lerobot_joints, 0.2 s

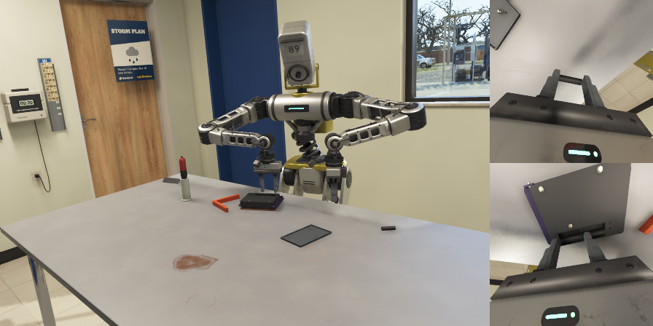R joints 74 29 -99 124 68 -85 86, 291 -64 62, 0 -1 -100, 21 -98 1, 47. L joints 78 66 -99 127 74 -76 -11, 331 240 74, 1 -2 -100, -96 -26 0, 43. Torso joints 391. Base. Camera 1635 713 549, -81 -54 -23, -53 84 -9
{"right_j1.pos": 73.6, "right_j2.pos": 28.5, "right_j3.pos": -98.9, "right_j4.pos": 123.9, "right_j5.pos": 68.3, "right_j6.pos": -85.5, "right_j7.pos": 85.5, "right_grip.pos": 43, "left_j1.pos": 78.3, "left_j2.pos": 65.5, "left_j3.pos": -99.5, "left_j4.pos": 126.8, "left_j5.pos": 73.7, "left_j6.pos": -75.9, "left_j7.pos": -11.1, "left_grip.pos": 39, "t1.pos": 391.2, "forward.pos": 0.0, "left.pos": 0.0, "turn_left.pos": 0.0}

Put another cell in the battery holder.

{"right_j1.pos": 76.4, "right_j2.pos": 31.6, "right_j3.pos": -97.3, "right_j4.pos": 126.0, "right_j5.pos": 71.2, "right_j6.pos": -86.6, "right_j7.pos": 85.5, "right_grip.pos": 40, "left_j1.pos": 79.6, "left_j2.pos": 56.2, "left_j3.pos": -101.0, "left_j4.pos": 128.2, "left_j5.pos": 73.0, "left_j6.pos": -76.4, "left_j7.pos": -14.3, "left_grip.pos": 32, "t1.pos": 392.7, "forward.pos": -0.2, "left.pos": 0.0, "turn_left.pos": 0.0}
